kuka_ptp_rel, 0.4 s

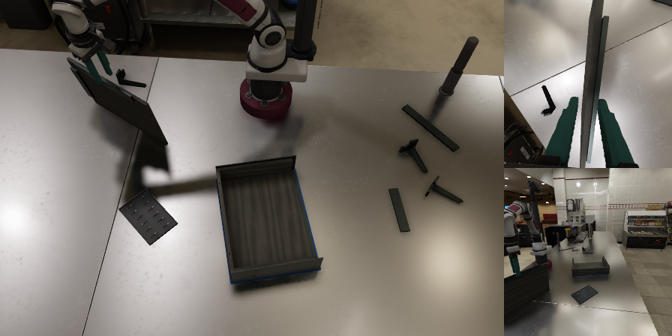R joints 68 36 69 -32 94 25, 154 -438 231, -9 2 -100, 86 -50 -9, 27. Camera 981 36 1108, -54 -5 -84, -8 100 0

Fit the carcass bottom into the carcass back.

PTP_REL {A1 1.05, A2 1.78, A3 -0.52, A4 1.85, A5 0.67, A6 -1.43}
